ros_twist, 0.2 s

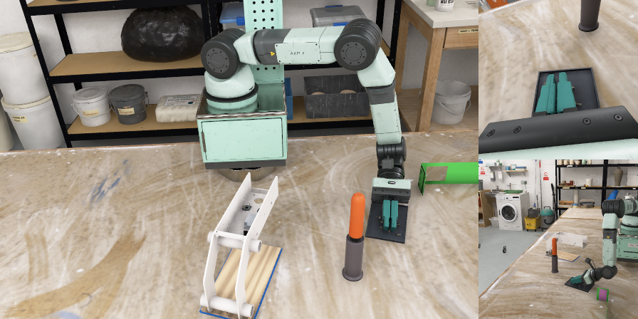R 336 375 781, 87 -17 -47, -19 -98 0, 6. Camera 1247 88 1579, -84 -8 -54, -4 100 -8

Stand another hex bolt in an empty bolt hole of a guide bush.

twist: {linear: {x: 0.000, y: 0.000, z: 0.047}, angular: {x: 0.00, y: 0.00, z: 0.00}}
gripper: {position: 0.000}
